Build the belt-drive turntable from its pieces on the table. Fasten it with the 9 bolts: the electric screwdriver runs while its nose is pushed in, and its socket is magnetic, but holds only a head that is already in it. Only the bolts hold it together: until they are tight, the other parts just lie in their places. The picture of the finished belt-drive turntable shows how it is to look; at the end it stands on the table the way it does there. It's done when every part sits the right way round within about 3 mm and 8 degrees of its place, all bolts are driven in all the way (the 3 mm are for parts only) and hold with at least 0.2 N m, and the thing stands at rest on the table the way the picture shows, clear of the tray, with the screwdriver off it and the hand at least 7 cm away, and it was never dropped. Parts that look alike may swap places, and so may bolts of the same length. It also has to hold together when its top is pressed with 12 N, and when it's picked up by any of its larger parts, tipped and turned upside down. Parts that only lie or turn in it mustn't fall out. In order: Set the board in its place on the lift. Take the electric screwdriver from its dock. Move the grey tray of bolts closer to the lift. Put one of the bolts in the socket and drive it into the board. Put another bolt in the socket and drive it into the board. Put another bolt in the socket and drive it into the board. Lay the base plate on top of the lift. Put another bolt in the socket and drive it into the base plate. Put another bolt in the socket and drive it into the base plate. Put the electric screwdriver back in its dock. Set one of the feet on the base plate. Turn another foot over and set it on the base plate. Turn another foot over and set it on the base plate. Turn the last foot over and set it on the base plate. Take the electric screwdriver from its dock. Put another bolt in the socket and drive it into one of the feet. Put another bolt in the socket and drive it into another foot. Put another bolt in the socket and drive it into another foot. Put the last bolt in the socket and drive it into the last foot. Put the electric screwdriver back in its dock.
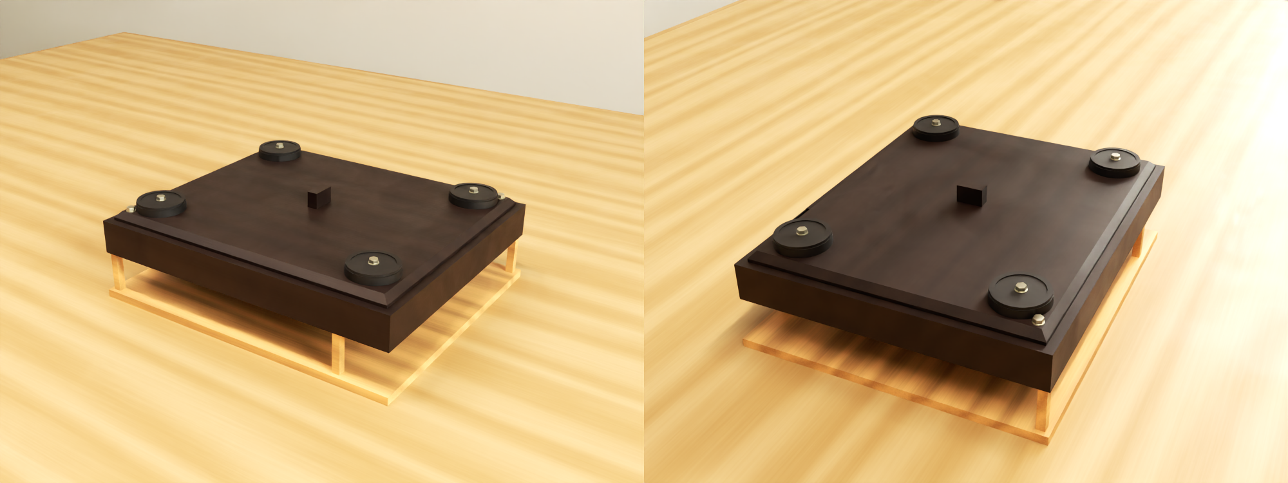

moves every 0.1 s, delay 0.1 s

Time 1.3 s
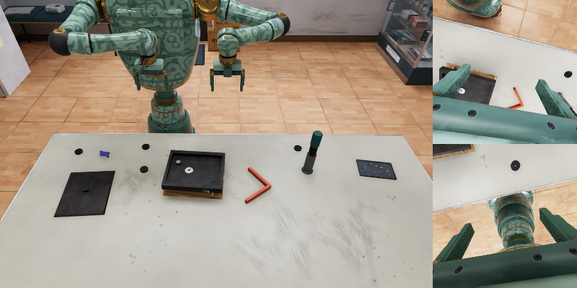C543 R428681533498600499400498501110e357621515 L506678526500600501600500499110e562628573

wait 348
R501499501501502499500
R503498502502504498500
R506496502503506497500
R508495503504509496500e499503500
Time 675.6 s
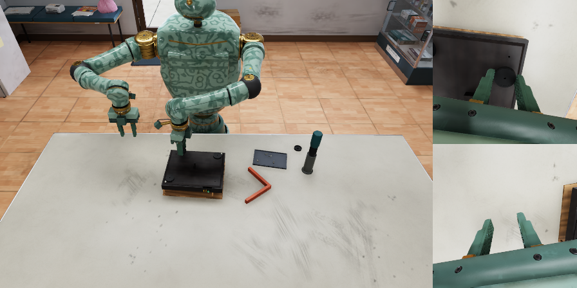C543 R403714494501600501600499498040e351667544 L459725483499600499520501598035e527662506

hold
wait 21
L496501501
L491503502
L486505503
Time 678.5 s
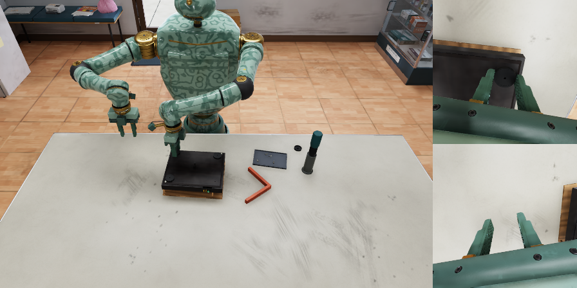C543 R403714494501600501600499498040e351667544 L452729484499600499520501598035e520664508

hold
hold
L500500500
hold
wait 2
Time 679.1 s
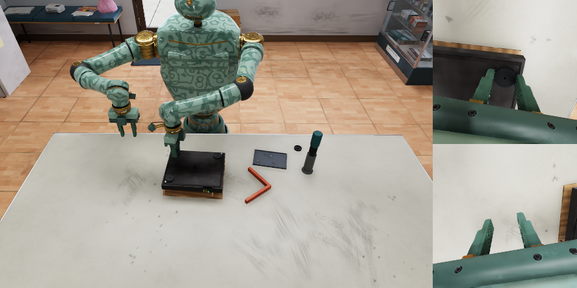C543 R403714494501600501600499498040e351667544 L452730484499600499520501598035e520665508

hold
L500500501
L500502501
L500504501
L501505501
L501504500
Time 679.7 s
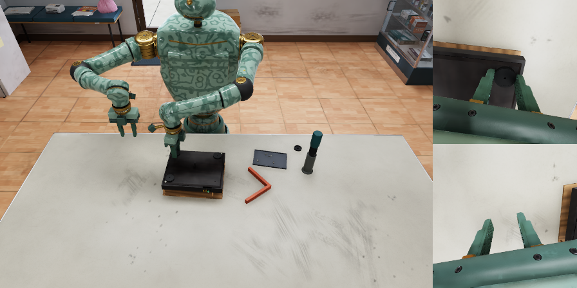C543 R403714494501600501600499498040e351667544 L452731484499600499520501598035e520666508

L500499500
hold
hold
hold
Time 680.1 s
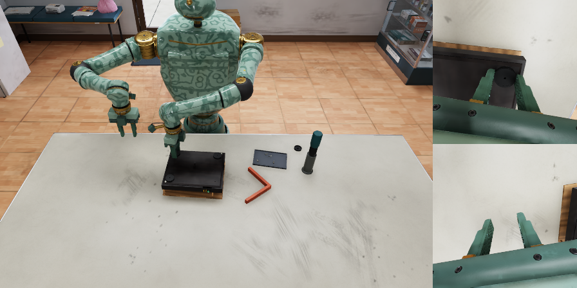C543 R403714494501600501600499498040e351667544 L452731484499600499520501598035e520666508

hold
hold
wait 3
L501500501500500500515
L501500501500500500510
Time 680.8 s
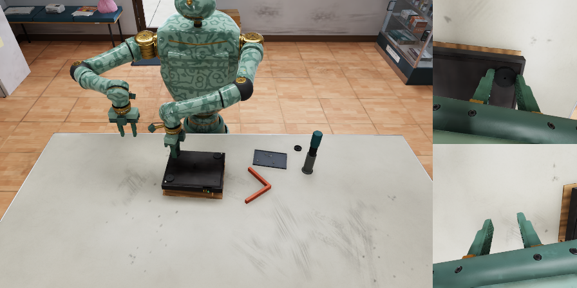C543 R403714494501600501600499498040e351667544 L452731484499600499520501598035e520666508

hold
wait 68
L500498500
L500494500
L501489501500500500504
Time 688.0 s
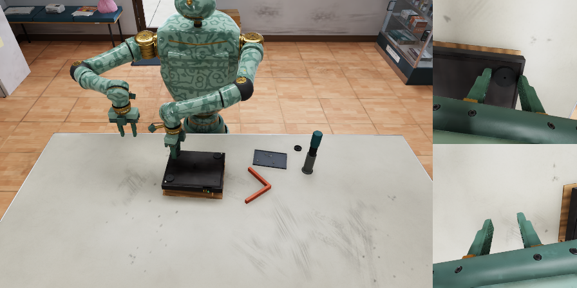C543 R403714494501600501600499498040e351667544 L452731484499600499520501598045e520665508

L505481504
L511475508500499500500
L524482516500497500500
L535492523500496500500
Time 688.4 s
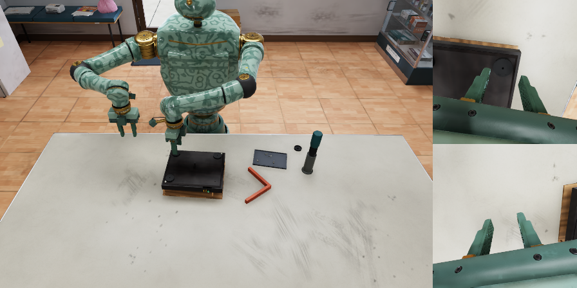C543 R403714494501600501600499498040e351667544 L454723486499600499519501598049e524661507

L541496527501496500500
L542496527501496499505
L541497526501495499500
L540498526501495499500e542503507
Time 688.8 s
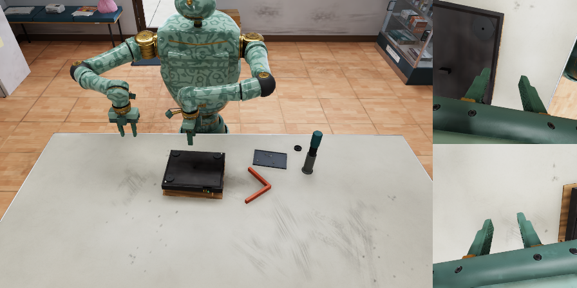C543 R403714494501600501600499498040e351667544 L471720496498600499513501599051e543659506

L541499526501496500500
L541499526501496500500
L537499523501496499500
L532500520501496499500
